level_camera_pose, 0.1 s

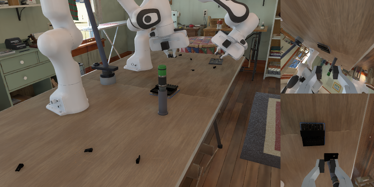R 141 276 1121, 21 98 2, 84 -16 -52, 11. L 448 335 1302, -72 68 -15, 59 47 -66, 21. Camera 1251, -2 39 92, 100 6 0
R535569530521598502584484448011 L612584576428568485559547434021

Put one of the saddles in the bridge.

R533573529518598502591484462008 L612586584437576484570546445021
